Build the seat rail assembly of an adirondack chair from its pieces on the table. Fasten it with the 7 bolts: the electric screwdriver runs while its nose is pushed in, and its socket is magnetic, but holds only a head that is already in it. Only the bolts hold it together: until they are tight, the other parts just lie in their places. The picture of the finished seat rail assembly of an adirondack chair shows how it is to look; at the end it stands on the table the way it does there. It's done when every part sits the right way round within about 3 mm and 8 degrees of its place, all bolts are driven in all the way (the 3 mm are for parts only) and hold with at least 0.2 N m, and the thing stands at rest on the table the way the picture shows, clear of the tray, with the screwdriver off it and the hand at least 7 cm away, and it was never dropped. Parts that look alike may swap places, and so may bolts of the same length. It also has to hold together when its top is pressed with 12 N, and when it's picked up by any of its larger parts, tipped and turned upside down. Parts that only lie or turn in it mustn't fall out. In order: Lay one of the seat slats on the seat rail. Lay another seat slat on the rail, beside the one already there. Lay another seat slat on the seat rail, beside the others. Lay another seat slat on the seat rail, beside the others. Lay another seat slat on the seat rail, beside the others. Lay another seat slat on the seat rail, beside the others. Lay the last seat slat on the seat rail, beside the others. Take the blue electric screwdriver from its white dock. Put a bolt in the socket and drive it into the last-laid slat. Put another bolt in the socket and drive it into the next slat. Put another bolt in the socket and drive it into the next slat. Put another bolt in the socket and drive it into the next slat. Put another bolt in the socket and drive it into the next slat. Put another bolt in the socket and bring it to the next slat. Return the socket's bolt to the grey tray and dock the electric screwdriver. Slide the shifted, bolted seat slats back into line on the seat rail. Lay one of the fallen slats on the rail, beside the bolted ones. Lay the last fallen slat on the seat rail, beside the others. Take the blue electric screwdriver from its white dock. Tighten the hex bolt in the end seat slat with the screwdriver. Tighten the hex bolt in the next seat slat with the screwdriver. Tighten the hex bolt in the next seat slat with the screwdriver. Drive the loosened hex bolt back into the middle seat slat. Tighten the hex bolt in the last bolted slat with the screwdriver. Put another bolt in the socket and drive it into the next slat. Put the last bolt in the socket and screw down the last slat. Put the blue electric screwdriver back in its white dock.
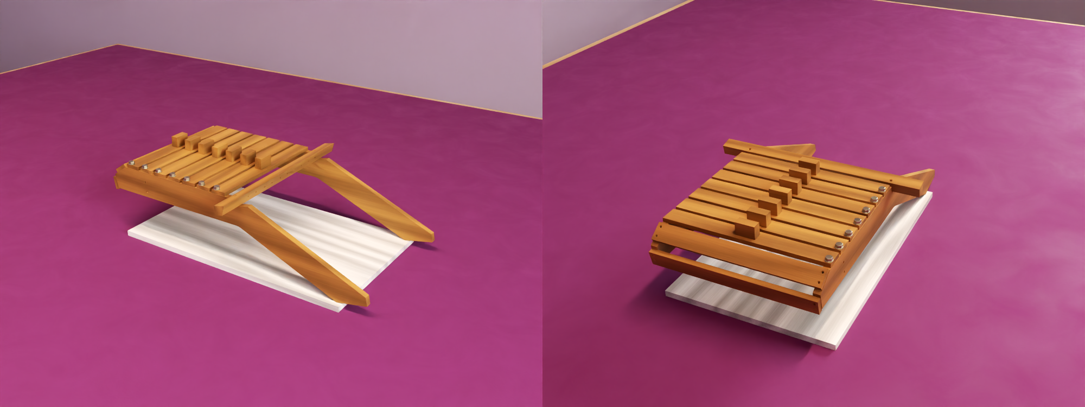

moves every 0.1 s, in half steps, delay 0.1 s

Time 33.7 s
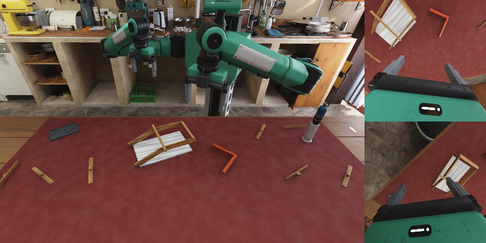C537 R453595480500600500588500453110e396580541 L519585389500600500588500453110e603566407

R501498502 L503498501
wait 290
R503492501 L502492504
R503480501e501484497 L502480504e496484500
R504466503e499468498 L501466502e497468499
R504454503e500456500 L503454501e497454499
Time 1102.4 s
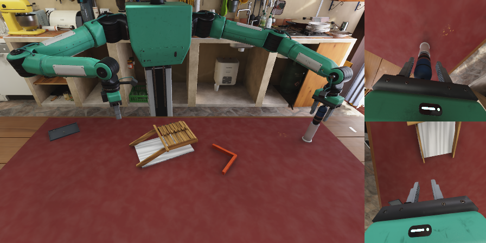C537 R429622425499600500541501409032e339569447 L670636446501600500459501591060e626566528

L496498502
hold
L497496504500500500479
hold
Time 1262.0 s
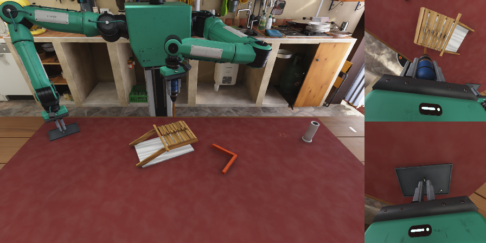C537 R335669458500600501423501436009e310534501 L490608453499600500414500448036e582564464

R503506501500498500500
R503510501
R504510503500496500500
R502508504
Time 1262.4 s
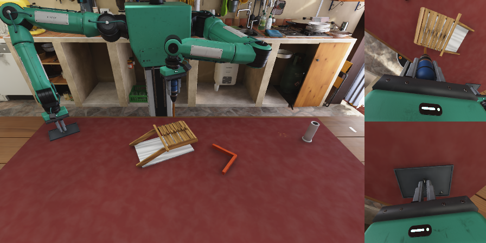C537 R335671458501600501424501435009e310536500 L490608453499600500414500448036e582564464

R501504502
R499502503
R499500503
R501500502
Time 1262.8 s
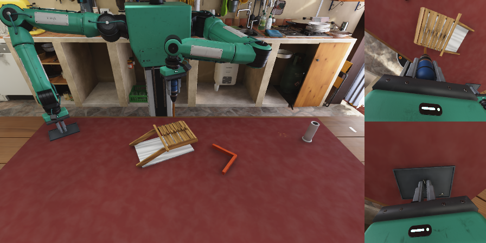C537 R335672458500600501425501434009e310537499 L490608453499600500414499448036e582564464

R503502501
R501502502
R501498502
hold
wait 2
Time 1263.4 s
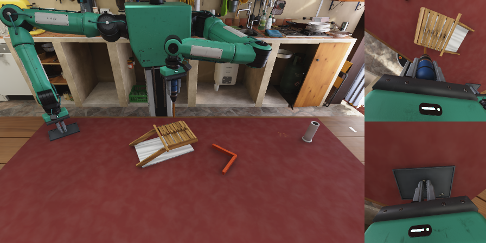C537 R335672458500600501425501434009e310537499 L490608453499600500414500448036e582564464

hold
hold
R501498502500500500491
hold
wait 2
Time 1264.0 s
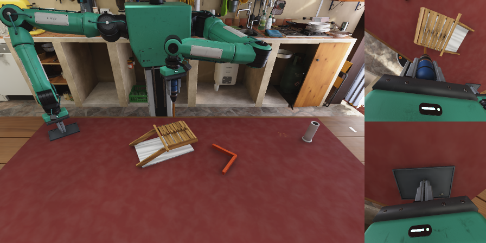C537 R335672458501600501425501434001e310537499 L490608453499600500414499448036e582564464

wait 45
R502496504 L499496503
R504490503 L490494507
R506482504 L477490511
R514474502502496495500 L459486520
R528468502504488489500 L440484527
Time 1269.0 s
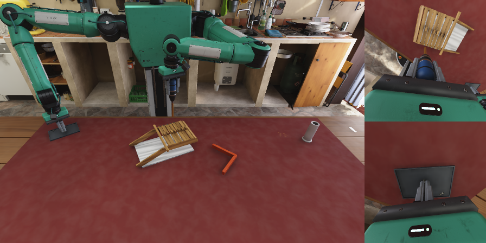C537 R335670458501600501425501434001e310535500 L487607455499600500415500448036e577564461

R550466503509480482500 L424482532
R571466504513472476500 L415480535
R592472507513466467500 L413478535e408480462
R607478506513460458500 L416478534e413452467
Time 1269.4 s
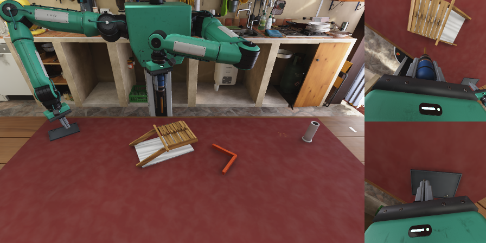C537 R347663458514598510438517423001e310535501 L470604461499600500414500448036e559561453

R617482503511458455500 L424480532
R619482503509460454500 L440482527
R622480505507460450500 L462490518
R621476506503462447500 L482492509
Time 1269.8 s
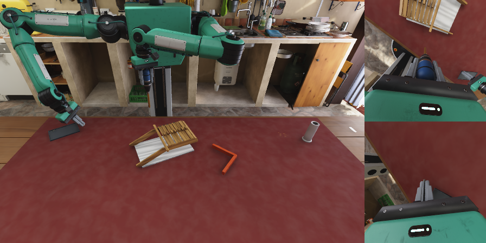C537 R371659459540588525472538412001e310544495 L455600467500600500415500448036e545556449

R618476505501464446500 L492494506
R615478504499466447500 L495494504
R614478501495470444500 L495496504
R611476495493472444500e523564447
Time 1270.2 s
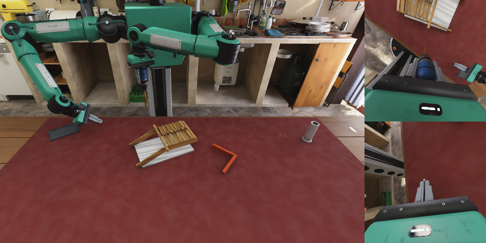C537 R396655460562567539512541410001e313557486 L453600468499600500414499448036e543555449

R608476494492476442500
R609478496490478443500
R608480499490482443500
R602478500489486445500
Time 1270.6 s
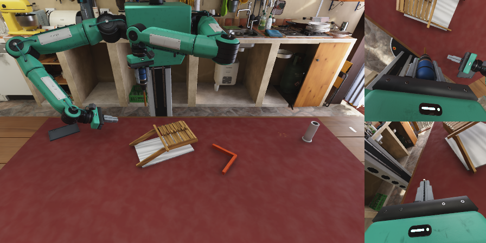C537 R419650458578540548542524413001e320572475 L452600468499600501414500448036e543555449

R595480508489490454500
R583482515491494467500
R572484525494498478500
R561486530498500487500
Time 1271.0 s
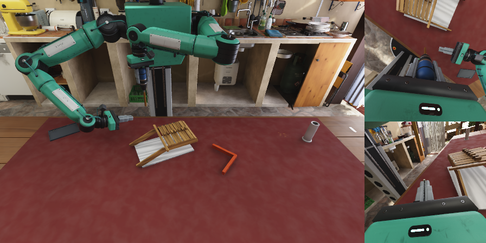C537 R438647460583519552553503415001e327585470 L452600468499600500414500448036e543555449

R548490530499500494500
R535494523
R521496516
R511496510
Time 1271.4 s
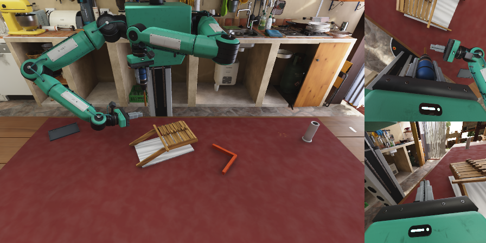C537 R448645465584515552553500415001e329589469 L452600468499600500414500448036e543555449

R507498505
R504498505
R504498503
hold
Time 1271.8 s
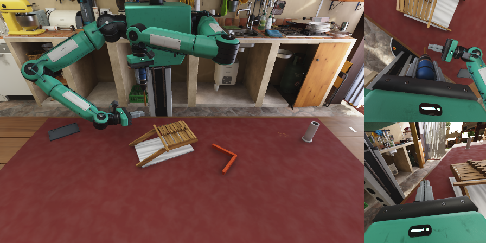C537 R449645466584515552553500415001e329589469 L452600468499600500414500448036e543555449

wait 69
L498500501
L495506498
L491512495
L488514493
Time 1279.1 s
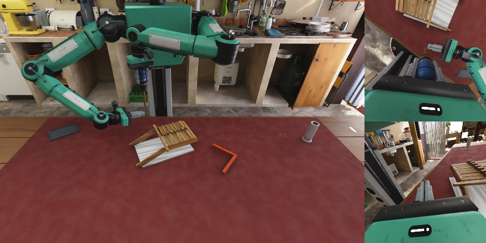C537 R449645466584515552553500415001e329589469 L451601467499600501414500448036e542556449

L488514493
L491512495
R502498504 L495510498
L498508501
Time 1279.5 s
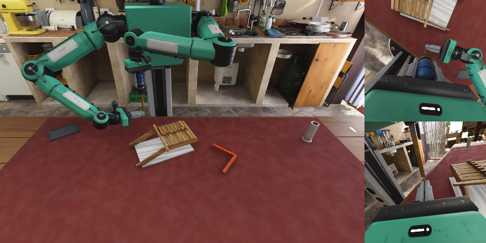C537 R449645466584515552553500415001e329589469 L449605465499600501414500448036e540558449

L500506504
L502504504
L502504504
L502506504
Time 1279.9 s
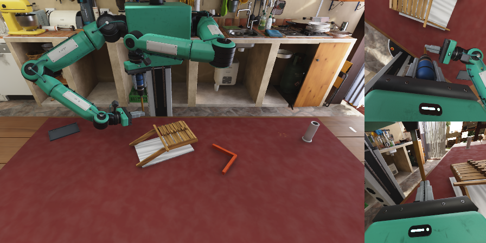C537 R449645466584516552553501415001e329589469 L449607465499600500414499448036e540559449

L502506504
L502508504
L502508504
hold
